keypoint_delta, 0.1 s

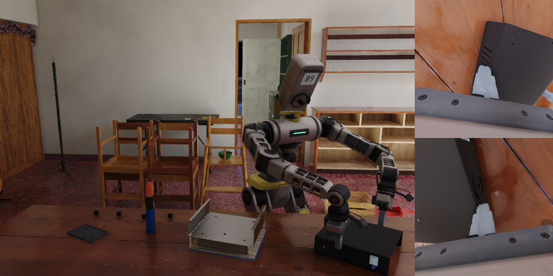R 463 636 1144, 13 97 18, -60 22 -77, 0. L 689 639 1299, -24 92 -33, -55 -40 -73, 0. Base. Camera 702, 0 21 98, 100 1 0

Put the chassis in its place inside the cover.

R507502505505498504505499504 L493501496492496494497501500
